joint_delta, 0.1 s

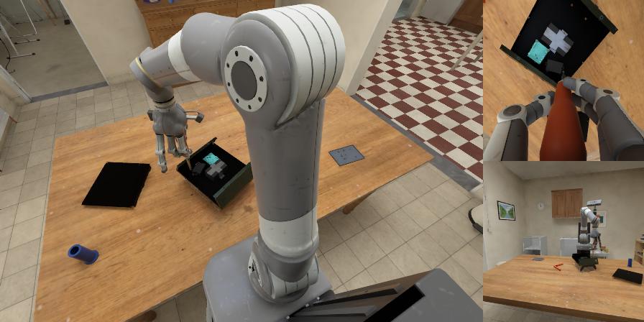R joints 8 13 25 106 -26 74 -150, 530 117 248, 0 0 -100, -85 52 0, 18, tips 0 -22 175, 30 7 178, 0 19 177, -30 94 176. Torso joints 672. Base. Camera 8 125 774, 56 -26 -79, -42 -91 0

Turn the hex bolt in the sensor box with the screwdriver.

R496501496498500502529485t500524490i500488495m500475489r500500500 B500500500
